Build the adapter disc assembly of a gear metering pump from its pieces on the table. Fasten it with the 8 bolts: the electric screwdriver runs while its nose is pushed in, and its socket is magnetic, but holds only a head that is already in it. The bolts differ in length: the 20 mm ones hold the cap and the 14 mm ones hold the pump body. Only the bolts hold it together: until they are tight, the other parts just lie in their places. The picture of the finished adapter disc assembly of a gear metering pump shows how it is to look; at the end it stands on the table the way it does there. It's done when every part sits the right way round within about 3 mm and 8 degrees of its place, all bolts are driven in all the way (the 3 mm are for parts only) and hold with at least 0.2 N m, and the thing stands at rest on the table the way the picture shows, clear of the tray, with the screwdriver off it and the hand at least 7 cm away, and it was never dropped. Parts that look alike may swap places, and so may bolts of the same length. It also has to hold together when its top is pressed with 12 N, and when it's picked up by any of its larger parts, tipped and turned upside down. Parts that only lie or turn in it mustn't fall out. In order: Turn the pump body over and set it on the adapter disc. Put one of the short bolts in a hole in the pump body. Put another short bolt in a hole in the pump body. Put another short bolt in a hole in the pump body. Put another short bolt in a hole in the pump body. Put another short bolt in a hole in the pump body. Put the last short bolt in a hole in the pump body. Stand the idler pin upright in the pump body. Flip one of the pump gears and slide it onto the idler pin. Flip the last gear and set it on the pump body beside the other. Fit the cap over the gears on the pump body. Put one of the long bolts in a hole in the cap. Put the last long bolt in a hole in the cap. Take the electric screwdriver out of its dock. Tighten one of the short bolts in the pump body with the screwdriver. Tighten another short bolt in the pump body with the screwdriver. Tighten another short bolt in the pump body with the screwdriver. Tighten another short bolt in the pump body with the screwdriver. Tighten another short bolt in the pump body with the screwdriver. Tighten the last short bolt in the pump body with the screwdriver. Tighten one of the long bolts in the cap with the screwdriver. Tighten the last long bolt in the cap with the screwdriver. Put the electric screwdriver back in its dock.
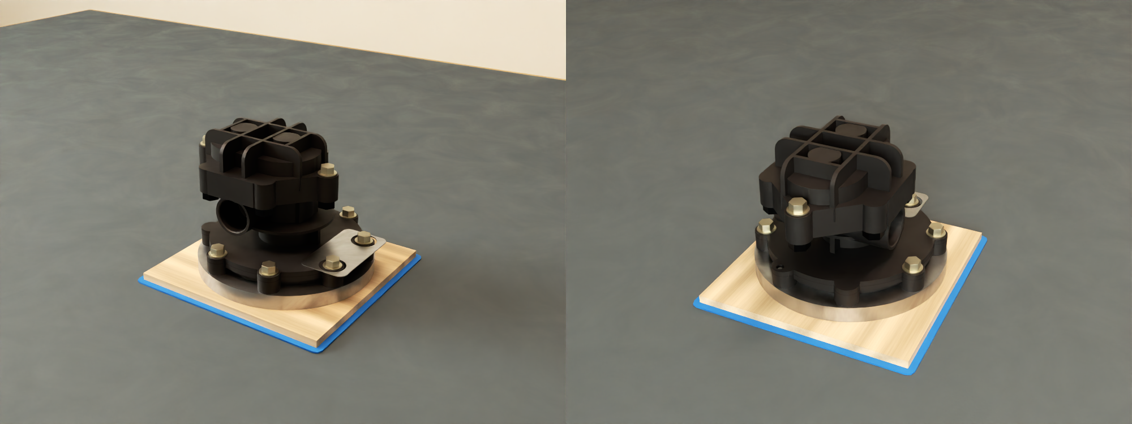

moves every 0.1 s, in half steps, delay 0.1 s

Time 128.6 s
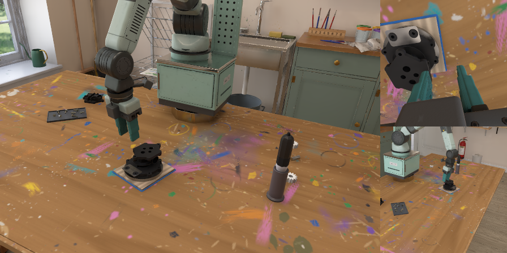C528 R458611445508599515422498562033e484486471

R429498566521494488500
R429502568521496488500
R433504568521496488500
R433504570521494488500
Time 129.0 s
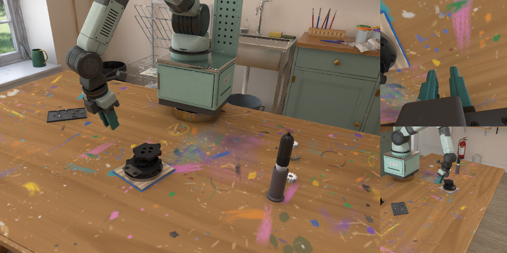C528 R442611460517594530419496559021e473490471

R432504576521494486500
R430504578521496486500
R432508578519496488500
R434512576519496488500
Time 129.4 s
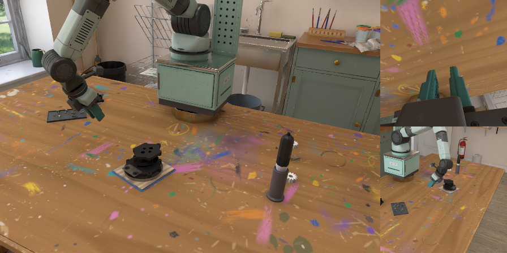C528 R427612476525586545417496555021e460498473

R434516574521496486500
R432520574521494486500
R430522576519494486500
R432522576519496488500
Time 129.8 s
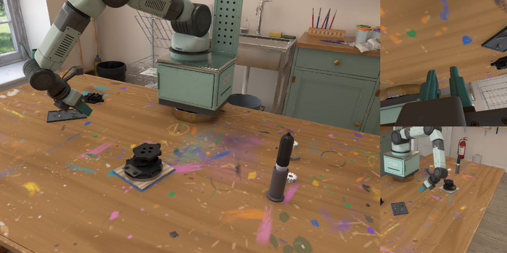C528 R412616493532575558414497551021e448510476

R436520575519496488500
R440520573517496488500
R445524566517498488500
R454526557515498490500
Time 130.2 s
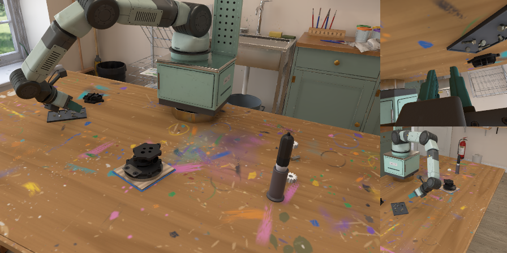C528 R398620509537563568413499549021e436526482

R465524544509498493500
R477520529506498495500
R487516513504498498500
R494508505
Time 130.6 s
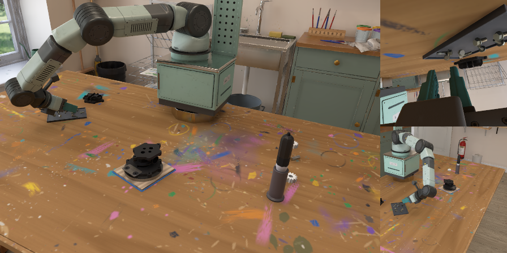C528 R391625517540556573412500548021e430540488

R498504500
hold
hold
hold
hold
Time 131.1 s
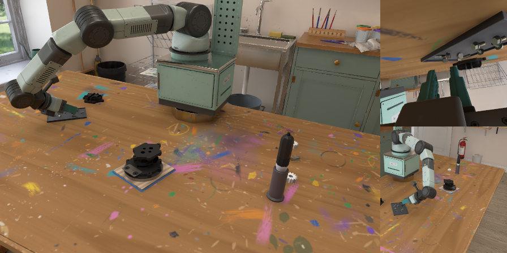C528 R391626517539556573412500547021e429541489

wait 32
R500500504
R503500510500500500496
R510502519
R515502531
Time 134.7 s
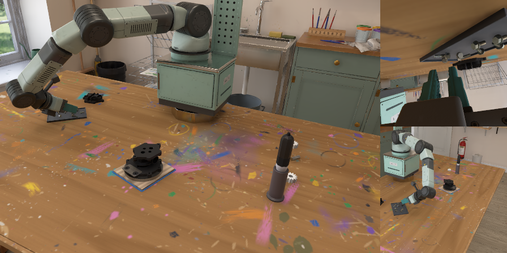C528 R391626519539556573412500547017e429541489

R518506538e502484498
R518510538500502500500
R513512529
R508514517
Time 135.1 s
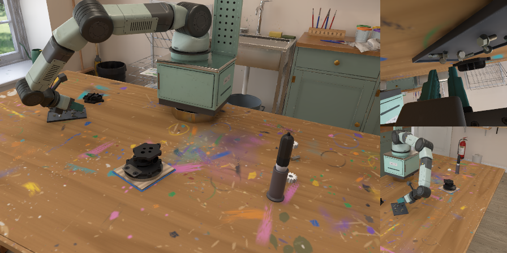C528 R395628527540556573412500548017e429537489

R503516508
R500516504
R500510500
R500506500
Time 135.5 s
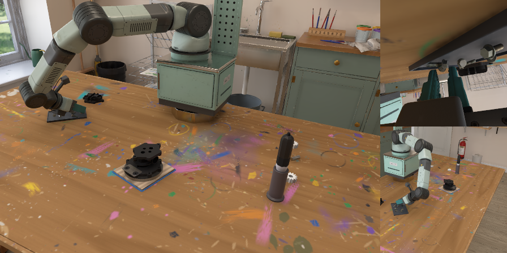C528 R396631529540556573412500548017e429539489

hold
hold
R500500500500500500483
hold
hold
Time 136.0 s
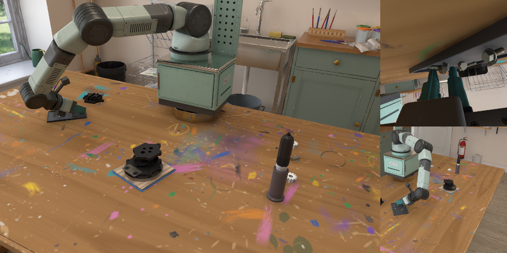C528 R396632529540556573412500548016e429540489

hold
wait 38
R500498500
R500494500
R504488496496498498500
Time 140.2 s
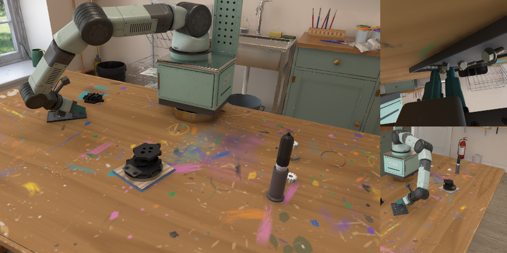C528 R396631529540556573412500548011e429540489

R507482489494496497500
R510478477489494495500
R515478468483492496500
R519482458477488494500
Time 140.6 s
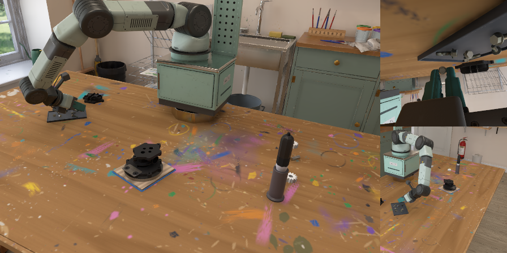C528 R397627525539560570411505545011e430534488

R522486447473486491500
R526490443471484491500
R528492443469482493500
R530492442469482493500
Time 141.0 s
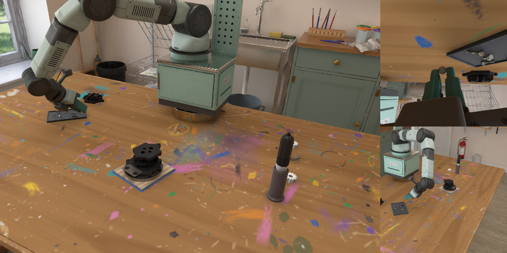C528 R403625514535571561407518532011e433521487

R532492440471482493500
R534494440471480495500
R532494442472478497500
R532492446472478497500
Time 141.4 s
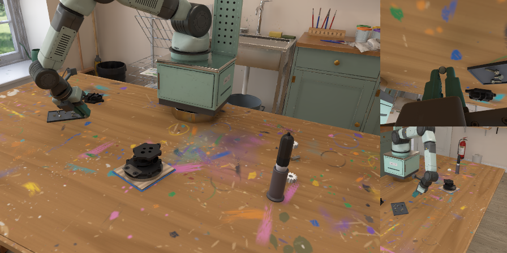C528 R410623501529582549405527512011e437510487

R534490446472478497500
R535488448472478497500e521456506
R532488446474476499500
R532484444476474499500
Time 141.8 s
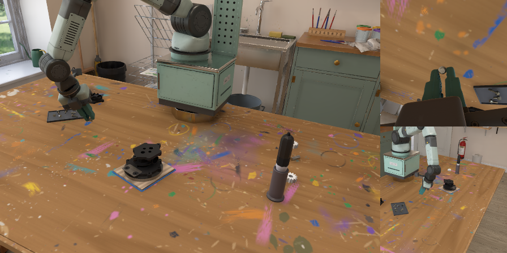C528 R418621489524591535405529489011e442500489

R532480442476474499500
R531474438478472498500
R531468434480470498500
R533464430481470496500
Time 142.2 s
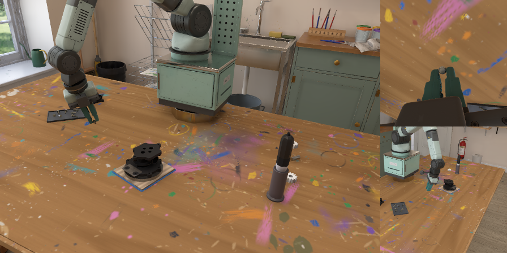C528 R425616476518596523410526464011e446491490

R532464426483470496500
R532466426484468498500
R536470426484468498500
R537482430484470498500
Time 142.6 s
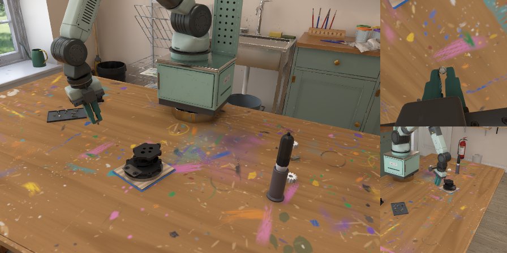C528 R431609462516597515421522443011e451486490

R539494431484468498500
R543512435484468498500
R547526436482470498500
R552534438482470498500
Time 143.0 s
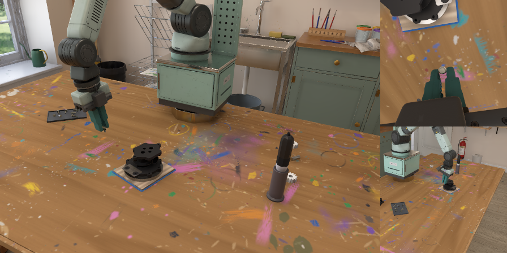C528 R441608445515599506440514422011e454486488

R550536440484470498500
R548538446486472498500
R545538453486478500500
R536536464488484501500
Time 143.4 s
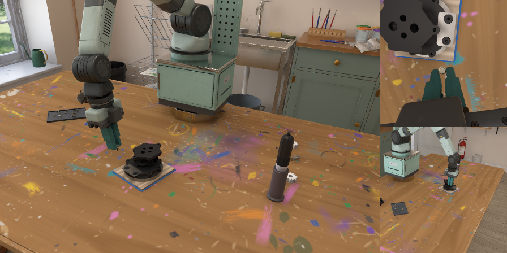C528 R452617432516599498458505409011e454493482

R529532475494488501500
R521526486496494498500
R511520495
R506514499500500500500
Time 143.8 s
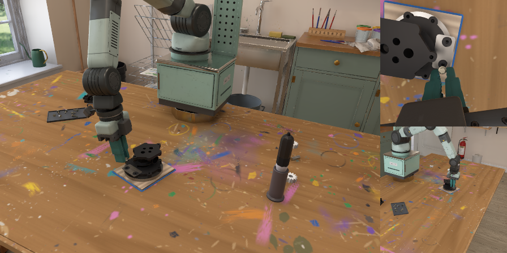C528 R458623428517598494465501406011e454498477

R502508500
R500504500
hold
hold
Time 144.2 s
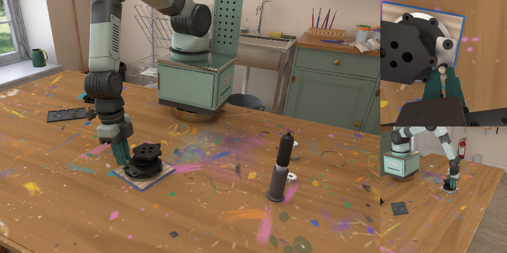C528 R458625428516598495465501406011e454500476

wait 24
R500500500500500498500
R500502500497500492500
R500506500495500489500
R498506500494500487500
R498506500494500485500
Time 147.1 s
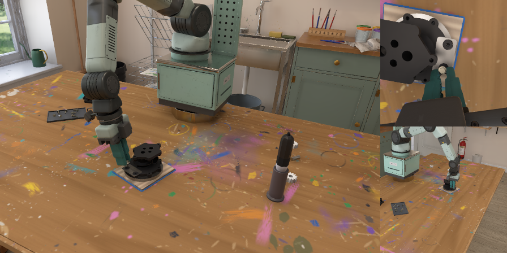C528 R458625428521597493465501406011e450501478

R498504500496500484500
R500504502496500486500
R498504500
R500504500
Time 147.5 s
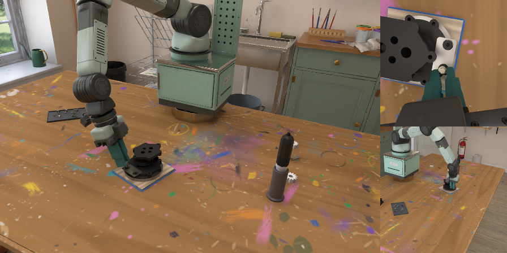C528 R458626428532594490465502406011e442506483

R500502498
R500502498
R502500498
R502500500
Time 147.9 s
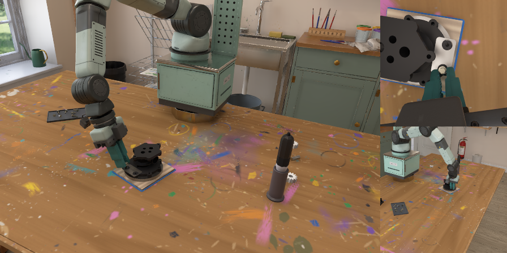C528 R458627427532594489465501406011e442507483

R502500502
R500500504
R498500504
R496500502
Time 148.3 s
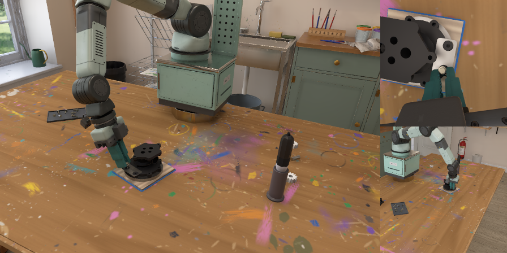C528 R458627428532594489465502406011e442507483

R496502500
R498502498
R500502496
hold
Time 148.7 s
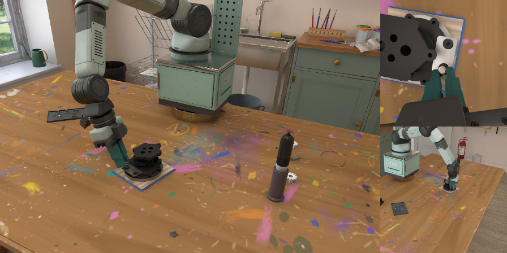C528 R458627428533594489465502406011e441507484

R502500500
R502500502
R500502500
R500504500
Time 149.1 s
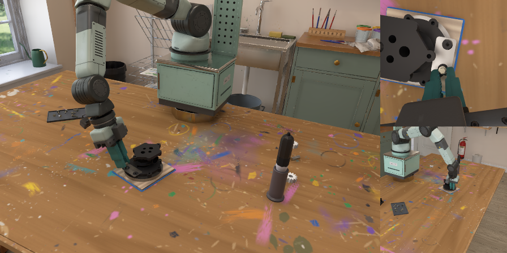C528 R458627428532594489465501406011e442507483

R502506500
R502506500
hold
hold
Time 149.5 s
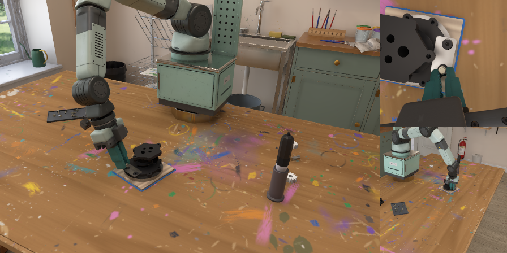C528 R458628428532594489465501406011e442508483

hold
hold
R502500500500500500514
R502500500500500500505
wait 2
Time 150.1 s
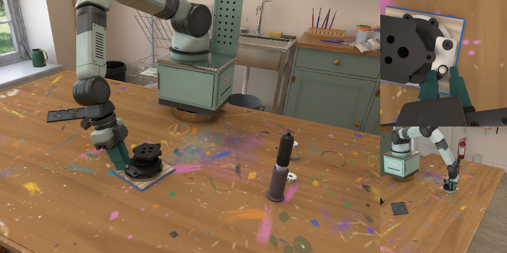C528 R458628428532594490465501406017e442508483

hold
R498500500
hold
hold
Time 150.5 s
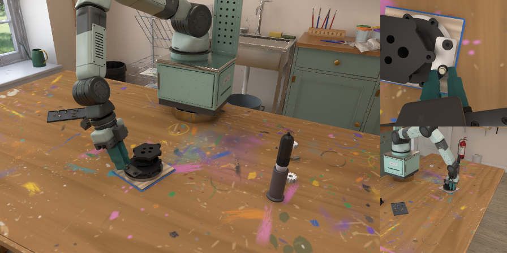C528 R458628428532594489465501406016e442508483

hold
hold
hold
hold
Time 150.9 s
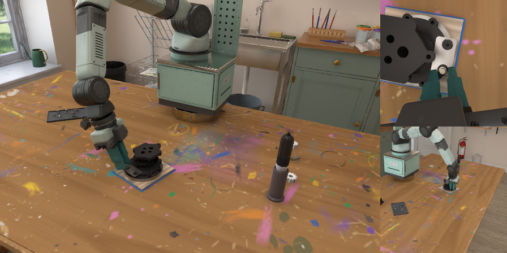C528 R458628428532594489465501406016e442508483

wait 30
R498498500
R496492502
R492480505
R487470509500502500505
R474466517500504500500
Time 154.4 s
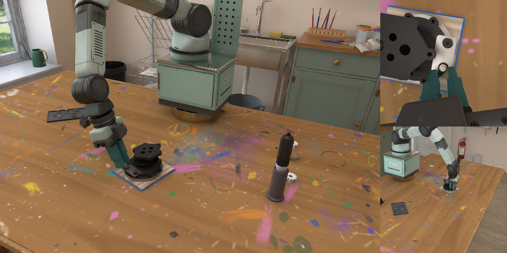C528 R457626428532594489465501406016e441506484

R459470529502508500500
R442478541502512502500
R431490552502514502500
R424498561502516504500
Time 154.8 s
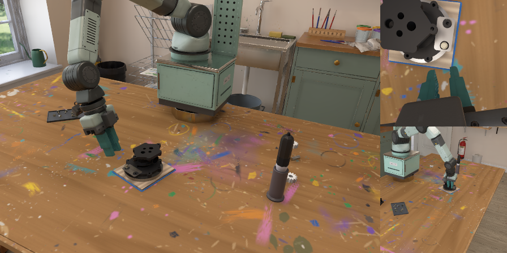C528 R448620434531594488460502409021e439501491

R421502567502518504500
R421504569502518502500
R427504566502518502500e481496542
R427504568504518504500
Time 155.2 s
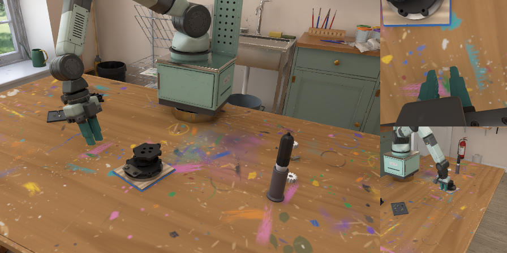C528 R431620448527595486448502415021e432499503

R429504568502518504500
R430506574502518502500
R432506576502518502500
R430504576502516504500
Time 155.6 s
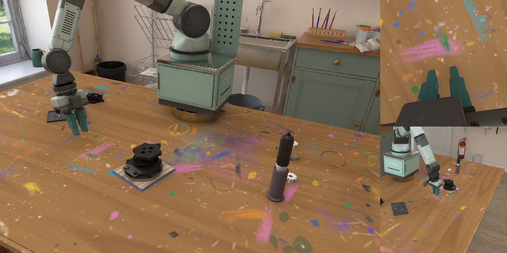C528 R415621464523596484436503423021e428499513

R428504580502516504500
R433506584500518502500
R441506585500518502500
R443504585500518502500
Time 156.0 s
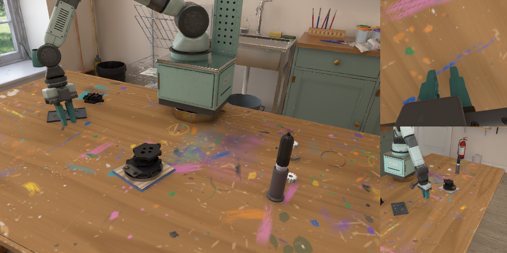C528 R400622481519597482427502432021e424500526

R439504585500518502500
R441504585500518502500
R441504585502518502500
R443504589502518502500
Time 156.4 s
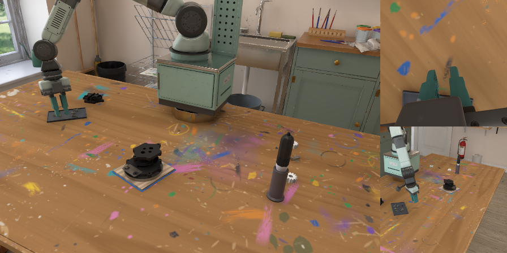C528 R387623500515597480418501443021e421502538

R451504584500518502500
R458506579498516502500
R465510570498514502500
R475512551500510500500
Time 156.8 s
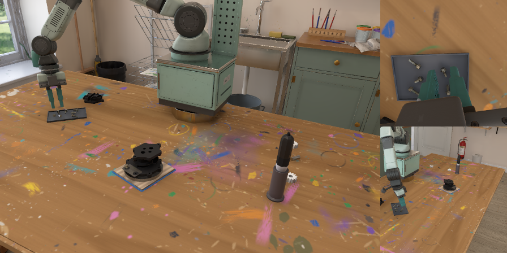C528 R377624517512597479412501453021e420506550

R484512534500506500500
R492512519
R497508508
hold
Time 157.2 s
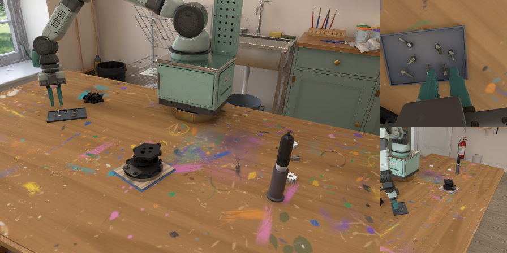C528 R372627527510597477409500459021e419510555

hold
R500500500
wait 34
R502500500498502498500
R502500498496502498496
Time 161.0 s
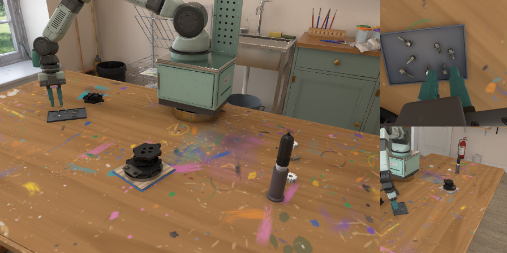C528 R371627527510597477409500459021e419510555

R502502496487500495500
R501504494479498490500
R503504494474498487500
R503504492470500487500
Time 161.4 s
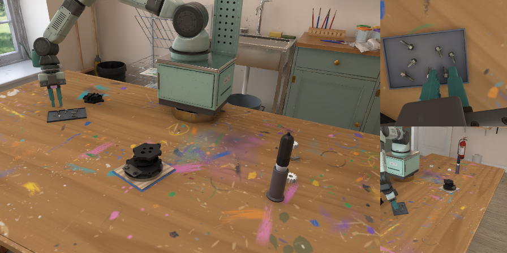C528 R372628526515593466409500459017e419514560

R501504494468500487500
R502504498472500487500
R502510498479500490500
R502516498485500496500
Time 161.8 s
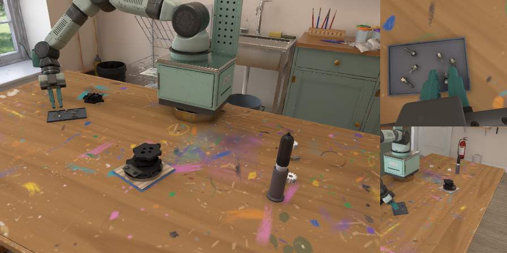C528 R372629526524582448409500459017e419526569

R502518498492500497500
R500516500498500498500
R500512500
R498506500
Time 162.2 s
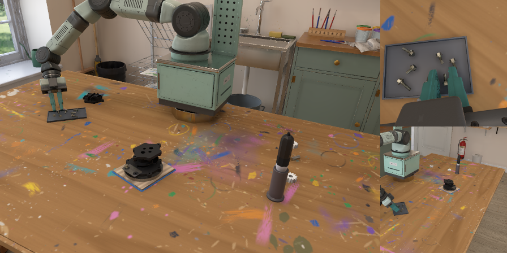C528 R372632525526579444409500458017e418532571

hold
hold
R500500500500500500483
hold
hold
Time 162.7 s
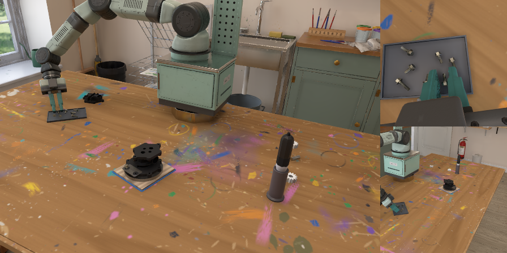C528 R372633525526579444409500458016e418533571

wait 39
R500498500
R502492498
R507484491502500502500
R514478484504500504500
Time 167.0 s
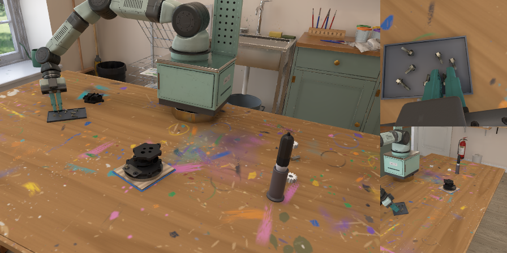C528 R372632525526579444409500459011e418532571

R525474473508500503500
R538474460513500505500
R551476448517498508500
R560480439519498510500
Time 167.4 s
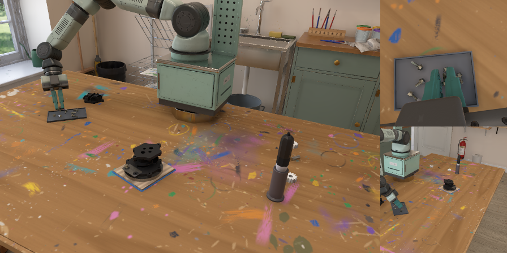C528 R378627519523583449409500459011e419521568

R567480436521500510500
R570478438521500510500
R572480440521500510500
R576480439521500510500
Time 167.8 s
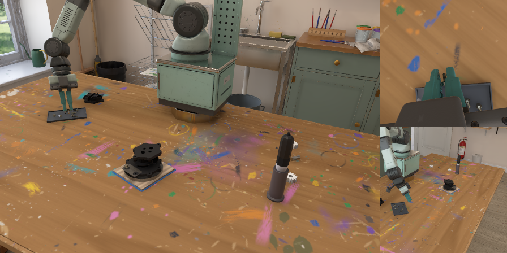C528 R392622506516591463409499458011e422503555

R576480443523500510500
R578480443523498510500
R578480441521498510500
R574478438521500510500
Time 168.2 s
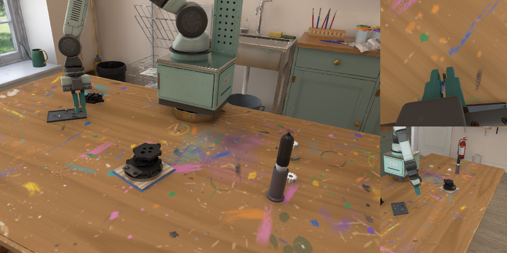C528 R409618493509597479409499458011e430488531

R567480434521500510500
R566482426521498508500
R566486424519498508500e599486376
R562486425517500508500
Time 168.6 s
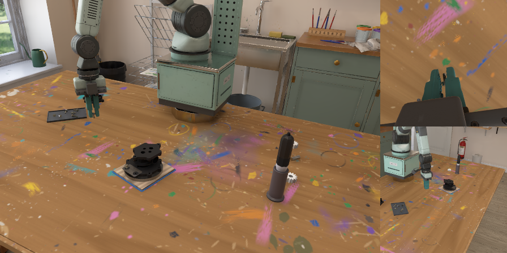C528 R425614478502600494410499457011e447480504

R564486425519500508500
R564486427519498508500
R567486428517498510500
R569484430517500508500
